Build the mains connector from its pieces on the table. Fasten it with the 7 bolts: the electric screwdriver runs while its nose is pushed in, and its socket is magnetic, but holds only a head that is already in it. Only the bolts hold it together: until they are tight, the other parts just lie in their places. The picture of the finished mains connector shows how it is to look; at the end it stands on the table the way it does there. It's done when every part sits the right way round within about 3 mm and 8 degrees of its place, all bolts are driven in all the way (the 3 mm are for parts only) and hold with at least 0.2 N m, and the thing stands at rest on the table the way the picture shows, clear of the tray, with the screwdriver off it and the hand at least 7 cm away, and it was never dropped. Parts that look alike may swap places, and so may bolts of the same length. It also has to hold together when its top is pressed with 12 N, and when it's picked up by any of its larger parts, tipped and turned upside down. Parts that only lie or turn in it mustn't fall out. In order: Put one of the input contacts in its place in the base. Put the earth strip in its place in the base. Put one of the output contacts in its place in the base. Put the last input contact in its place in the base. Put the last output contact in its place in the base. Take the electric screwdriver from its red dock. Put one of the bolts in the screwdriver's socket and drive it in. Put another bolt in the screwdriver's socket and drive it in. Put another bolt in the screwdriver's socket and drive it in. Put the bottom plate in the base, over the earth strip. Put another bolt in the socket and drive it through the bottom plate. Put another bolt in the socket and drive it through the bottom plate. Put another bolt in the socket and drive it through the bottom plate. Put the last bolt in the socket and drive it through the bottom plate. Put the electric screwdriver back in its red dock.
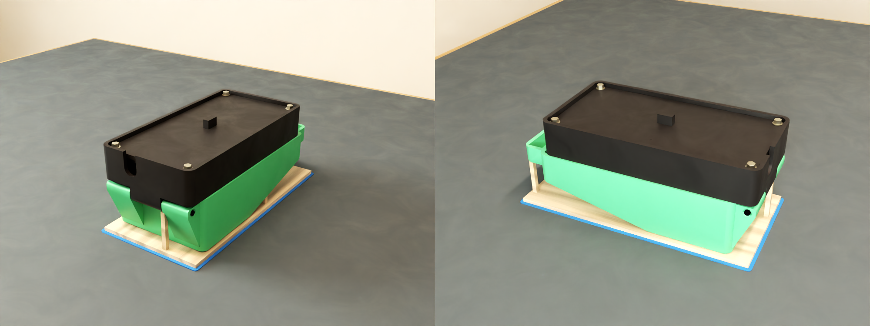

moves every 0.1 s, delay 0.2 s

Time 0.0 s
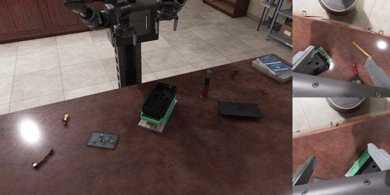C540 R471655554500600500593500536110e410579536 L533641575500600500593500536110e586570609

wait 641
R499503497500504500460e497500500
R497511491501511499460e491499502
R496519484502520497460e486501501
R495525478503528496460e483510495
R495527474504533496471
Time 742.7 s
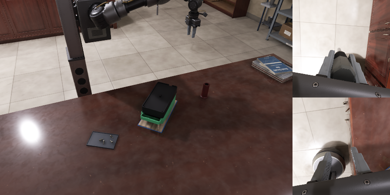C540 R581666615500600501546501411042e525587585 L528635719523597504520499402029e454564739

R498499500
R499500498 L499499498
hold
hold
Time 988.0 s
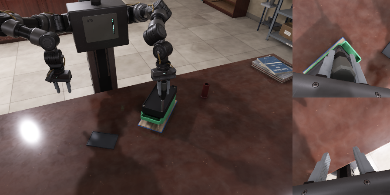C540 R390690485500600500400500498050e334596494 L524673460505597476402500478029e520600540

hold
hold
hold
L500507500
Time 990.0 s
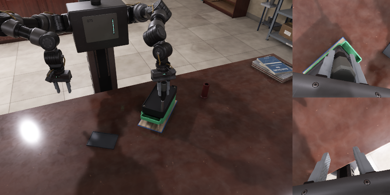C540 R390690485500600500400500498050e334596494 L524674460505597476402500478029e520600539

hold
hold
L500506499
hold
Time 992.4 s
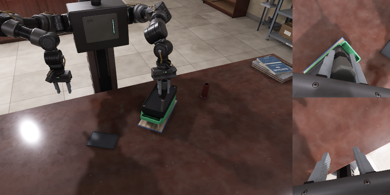C540 R390690485500600500400500498050e334596494 L524670460505597476403499478029e520601539

hold
hold
hold
hold
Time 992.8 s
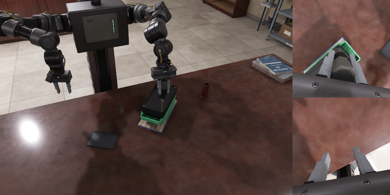C540 R390690485500600500400500498050e334596494 L524670460505597476403499478029e520601539

hold
hold
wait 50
L503497503
L507492507500499500500
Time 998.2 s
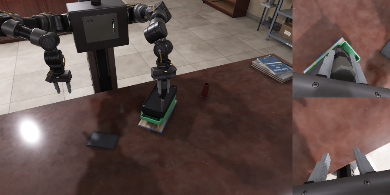C540 R390690485500600500400500498050e334596494 L524670460505597476403499478029e520601539

L516489516500497500500
L525491526501495500500
L534494535501493500500
L537497537501492501500e543487532
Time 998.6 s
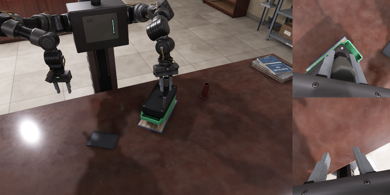C540 R390690485500600500400500498050e334596494 L530668465506597476403500474029e528598544

L538499537500491501500
L538500537501490500500
L538500538501489500500
L538499537501489500500
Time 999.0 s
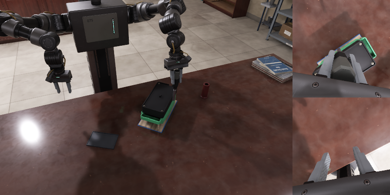C540 R390690485500600500400500498050e334596494 L545668480508597477407499462029e544595556

L538500538500488500500e528498533
L537501538500488500500e524495533
L538502538501488500500e521494533
L539502538501488500500
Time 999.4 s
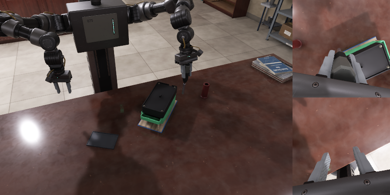C540 R390690485500600500400500498050e334596494 L560668495512597479414499448029e556594570

L539504538500488500500
L539504538500489500500
L539505537500489500500e518504532
L538504536500490499500
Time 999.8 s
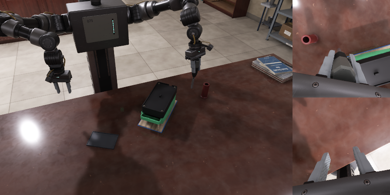C540 R390690485500600500400500498050e334596494 L576670510515597482424499435029e565595583

L535504535500491499500
L530504532500493499500
L526504527500495500500
L520503521500497500500
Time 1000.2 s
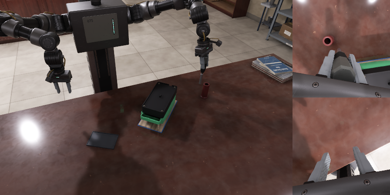C540 R390690485500600500400500498050e334596494 L590672524518597484433500426029e571597595

L513501514500498500500
hold
hold
hold
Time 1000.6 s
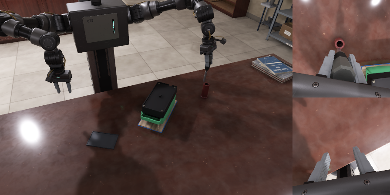C540 R390690485500600500400500498050e334596494 L596673530518597484435499424029e573599600

hold
hold
hold
hold
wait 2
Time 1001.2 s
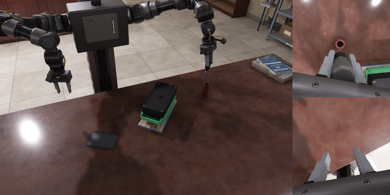C540 R390690485500600500400500498050e334596494 L596673530518597484435500424029e573599600

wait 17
L500499500
L503499498
L506499495
L507501493
L507503493
L505507495
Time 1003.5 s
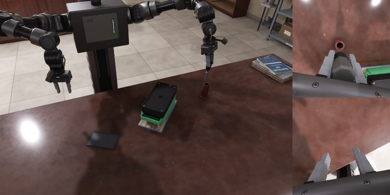C540 R390690485500600500400500498050e334596494 L598673528518597484435499424029e573599598

L502511498
L500518500
L500523501
L501526501
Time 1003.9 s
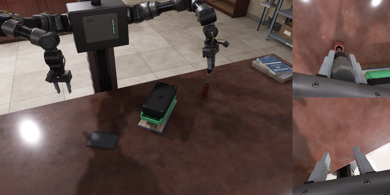C540 R390690485500600500400500498050e334596494 L599678527518597484435500424029e573602596

L500527501499500499500
L500527501
L500525500
L500522500
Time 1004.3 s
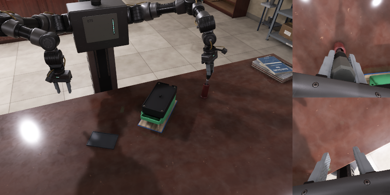C540 R390690485500600500400500498050e334596494 L600689527519597484435500424029e575608596

L500518500
L499511500
hold
hold
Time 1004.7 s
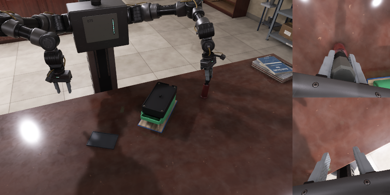C540 R390690485500600500400500498050e334596494 L600697527519597484435500424029e576612595

L500498500
hold
hold
hold
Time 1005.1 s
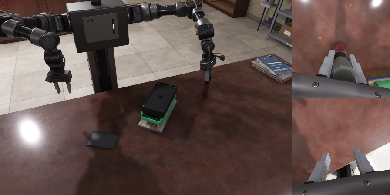C540 R390690485500600500400500498050e334596494 L600697527519597483435500424029e576612595

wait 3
L499499500
L499502499
L498504499
L499504500
L499502500500501501500
